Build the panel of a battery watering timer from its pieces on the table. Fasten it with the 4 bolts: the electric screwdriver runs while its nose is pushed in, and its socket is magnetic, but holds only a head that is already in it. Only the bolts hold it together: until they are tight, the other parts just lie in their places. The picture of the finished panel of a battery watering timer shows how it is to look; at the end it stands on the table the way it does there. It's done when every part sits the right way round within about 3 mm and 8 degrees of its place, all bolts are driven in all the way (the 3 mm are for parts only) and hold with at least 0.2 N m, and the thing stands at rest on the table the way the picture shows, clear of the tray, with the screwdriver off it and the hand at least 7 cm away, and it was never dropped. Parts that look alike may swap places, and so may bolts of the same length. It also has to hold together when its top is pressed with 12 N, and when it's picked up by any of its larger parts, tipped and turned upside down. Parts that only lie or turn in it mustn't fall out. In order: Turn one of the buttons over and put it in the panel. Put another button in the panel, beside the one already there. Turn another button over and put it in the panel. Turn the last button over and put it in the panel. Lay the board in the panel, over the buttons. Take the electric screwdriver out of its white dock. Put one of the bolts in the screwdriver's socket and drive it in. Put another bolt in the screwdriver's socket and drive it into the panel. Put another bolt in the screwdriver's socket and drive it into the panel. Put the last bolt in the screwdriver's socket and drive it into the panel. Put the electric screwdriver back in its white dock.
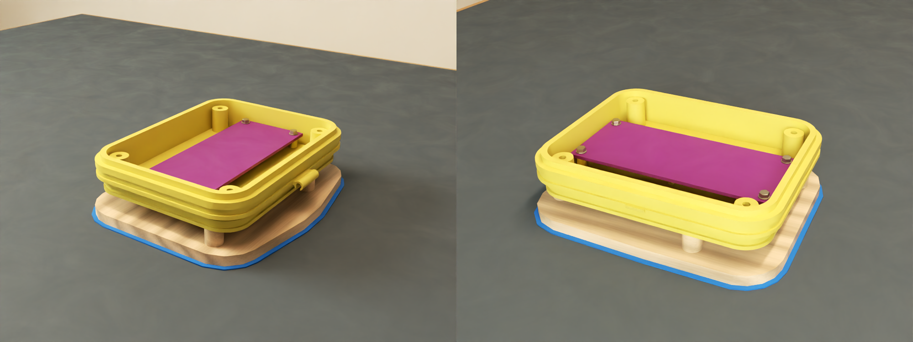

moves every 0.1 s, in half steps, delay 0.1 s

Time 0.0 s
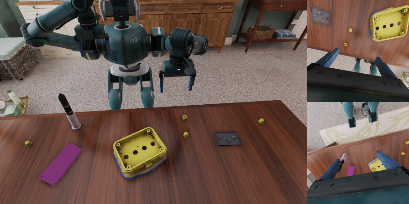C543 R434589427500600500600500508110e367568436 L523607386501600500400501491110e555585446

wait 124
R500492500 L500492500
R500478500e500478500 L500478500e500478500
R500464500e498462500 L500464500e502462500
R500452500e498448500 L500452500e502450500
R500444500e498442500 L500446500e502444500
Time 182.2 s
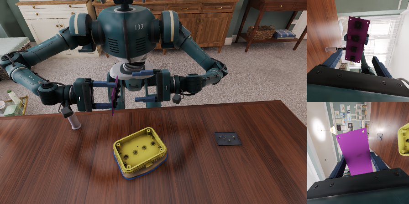C543 R469591363600505508497597476072e355588404 L482590370400502492496404526090e580613430

R513484507497500488500
L500500500
hold
hold
hold
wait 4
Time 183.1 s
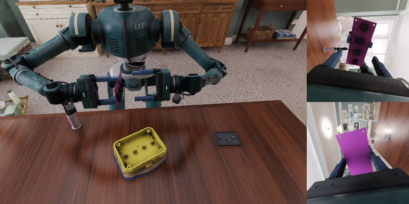C543 R471589364600500508502597474072e355590404 L482590370400501492497403526090e580613430

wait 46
R500502498500500502500 L506500500
R502508498503500506500 L524500504
R504518496511500515500 L548500506
R509532493520502526500 L580498507
R511544489527504534500 L596498508
R513554487531506543500 L582500507
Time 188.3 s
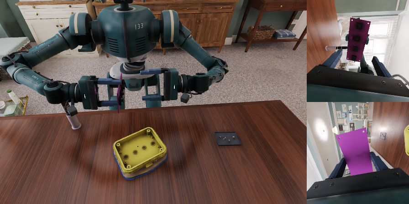C543 R472594363599512508489598485072e357583401 L494590371400502492496403525090e586611439

R513558487532510547500 L554500504
R511560487532514547500 L526500502
R509560485530516547500
R511558485530518547500
R511556487528520546500
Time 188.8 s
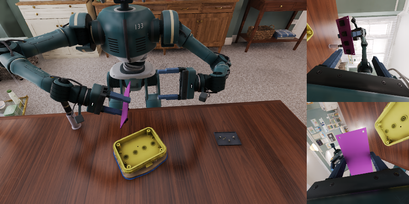C543 R475609359587549507450585515072e366565393 L504590372400502492497403526090e588610442

R509556487526524546500
R507556487524526546500
R509556487522528546500e596430484
R509556487520530546500 Le506498500
R507556487518534546500
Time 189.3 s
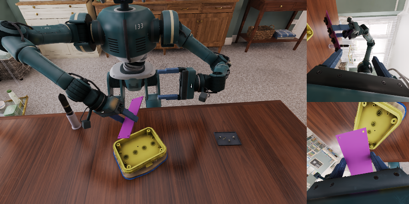C543 R478625356561579505428552546072e389547388 L504590372400502493497403525090e588611442

R505554486516534543500e599476488
R505554486512534543500e589504487
R507554487510536545500e583520487
R507552487506538545500e585528489
R507552489505536541500e581536491
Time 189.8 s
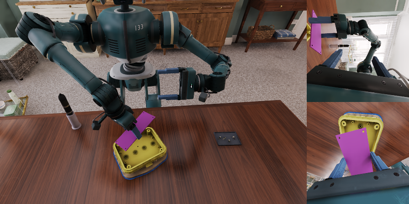C543 R479639352525597502434516573072e413547385 L504590372400502493497403525090e588610442

R505554490501530534500e569542494
R503552490500524526500e553546494
R502550494499514516500e531548492
R500544496499508508500e515544493
R500532500500504504500e502534494
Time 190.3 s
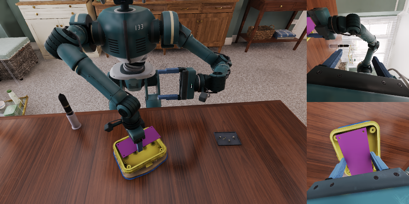C543 R480652350501600500449500586072e425559383 L504590372400502493497403525090e588610442

R498518500
R500506500
hold
hold
R500500500
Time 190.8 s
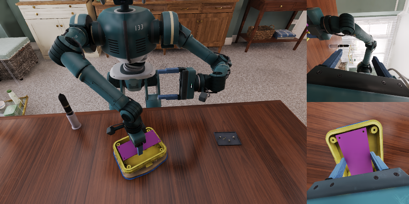C543 R480656350500600500450500587072e425562382 L504590372400502493497403525090e588610442

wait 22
R500504500e496508498
R500510500
R500518500e496522496
R500524500500502502500
R500528500e498528496
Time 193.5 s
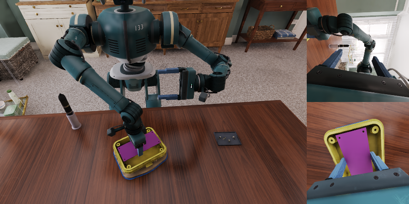C543 R480660350500600500451499587072e425566382 L504590372400502493497403525090e588610442

R500524500 Le500496502
R498518500
R500512500e494518498
Le502500500
hold
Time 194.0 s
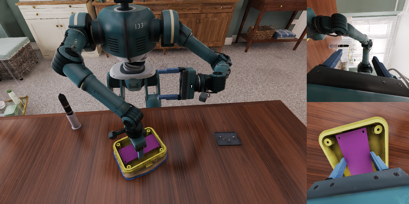C543 R480663350499600500451499587072e424571381 L504590372400502492497403526090e588609442

hold
hold
hold
R500502502
L500500500
